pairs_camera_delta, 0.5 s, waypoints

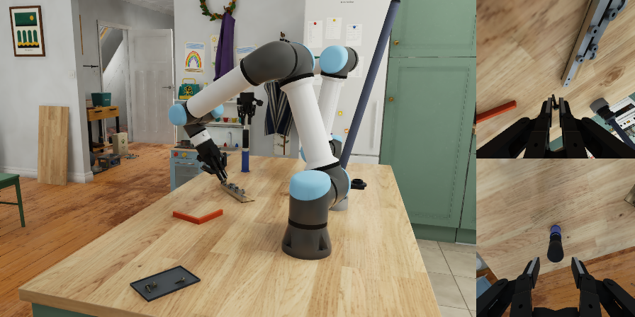R 44 -198 2063, -1 98 22, -60 17 -78, 50. L -66 64 1582, 50 86 8, 71 -46 54, 10. Camera 522, 1 -98 -21

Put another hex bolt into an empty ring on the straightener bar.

R: position x=+0 y=+0 z=-1 rotation rx=+0.0 ry=+0.1 rz=+0.2 | L: position x=+13 y=+1 z=+105 rotation rx=-8.8 ry=+8.3 rz=+2.4 grip=-4
